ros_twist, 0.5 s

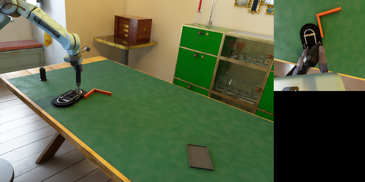R 583 -321 205, 39 16 -91, 37 -93 0, 28. Base. Camera -98 -1344 640, 69 59 -42, 67 -73 8

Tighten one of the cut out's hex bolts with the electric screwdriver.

twist: {linear: {x: -0.001, y: 0.011, z: -0.009}, angular: {x: 0.01, y: -0.03, z: 0.00}}
gripper: {position: 0.001}
cmd_vel: {linear: {x: 0.000, y: 0.000}, angular: {z: 0.000}}
